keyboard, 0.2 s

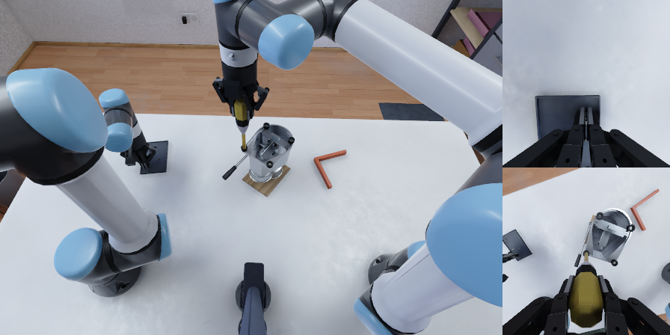R -23 487 480, 1 100 -2, 95 -2 -32, 34. L -397 821 537, 1 99 -16, -99 0 -10, 2. Camera 850, 0 85 53, 100 0 0

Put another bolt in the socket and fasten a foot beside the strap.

R> r19 x9 L> x2
